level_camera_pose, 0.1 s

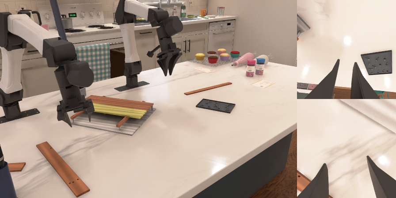R -244 383 772, 14 99 -1, 94 -13 31, 60. L 78 316 1098, 20 91 -37, 87 0 48, 22. Camera 1209, -1 37 93, 100 3 0
R439596443514599499594487531060 L519579525520591463587500548022

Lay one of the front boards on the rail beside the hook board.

R432597434512599497599488508060 L519579525520591463588500548022
